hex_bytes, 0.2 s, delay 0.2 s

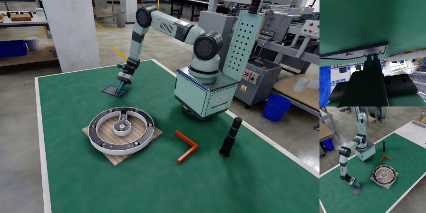R -234 592 977, -38 62 -69, 88 0 -48, 6. Camera 616, 4 58 81, 100 -6 0

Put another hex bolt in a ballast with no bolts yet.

6EE94585A7CD9337D2FFF
